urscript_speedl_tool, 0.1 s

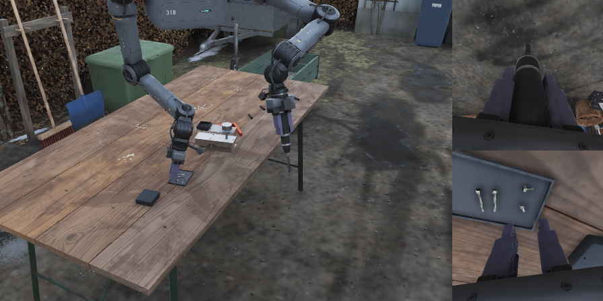R -215 931 1489, -23 97 -4, 17 0 -99, 27. L 217 679 1390, 17 94 -30, 86 0 50, 33. Base. Camera 975, 0 48 88, 100 0 0

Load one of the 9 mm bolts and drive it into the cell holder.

speedl(in_tool([0.012, -0.006, 0.052, 0.00, 0.00, 0.00]), a=5) # right
rq_move(228) # right
speedl(in_tool([0.000, 0.000, 0.000, 0.00, 0.00, 0.00]), a=5) # left
rq_move(254) # left
set_base([0.000, 0.000, 0.00])
